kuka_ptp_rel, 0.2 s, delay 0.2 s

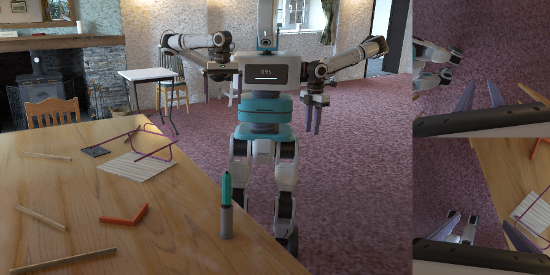R joints 129 42 -103 107 -58 96 -122, 389 -175 1085, 0 0 -100, 10 -100 0, 128. L joints 131 46 -125 119 -67 75 8, 384 204 963, 0 0 -100, 81 59 0, 36. Torso joints 329. Base. Camera 1888 24 1477, -92 -17 -35, -17 98 -2

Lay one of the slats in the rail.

R: PTP_REL {A1 -0.12, A2 -0.47, A3 0.10, A4 -0.30, A5 0.04, A6 -0.05, A7 0.02}
L: PTP_REL {A1 0.22, A2 0.60, A3 -0.18, A4 0.34, A5 -0.19, A6 0.06, A7 0.26}
SET_base({forward 62.6, left 3.2, turn_left 6.00})
